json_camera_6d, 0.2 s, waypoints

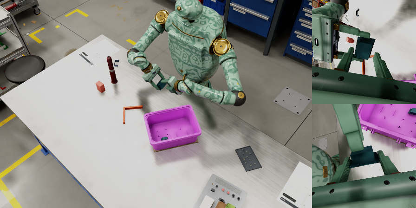R 29 -125 1785, 59 64 49, -59 76 -29, 62. L 58 -118 1750, -56 -11 82, 59 64 49, 46. Base. Camera 1521, -6 -64 -76
{"right": {"position": [0.029, -0.125, 1.785], "rotation": [0.553, 0.116, -0.825, -0.588, 0.756, -0.288], "gripper": 0.062}, "left": {"position": [0.058, -0.118, 1.750], "rotation": [0.582, -0.757, 0.297, 0.586, 0.643, 0.493], "gripper": 0.046}, "base": [0.000, 0.000, 0.000]}

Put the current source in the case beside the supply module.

{"right": {"position": [0.029, -0.125, 1.785], "rotation": [0.553, 0.116, -0.825, -0.588, 0.756, -0.288], "gripper": 0.051}, "left": {"position": [0.043, -0.120, 1.773], "rotation": [0.584, -0.753, 0.302, 0.576, 0.647, 0.500], "gripper": 0.049}, "base": [0.000, 0.000, 0.000]}
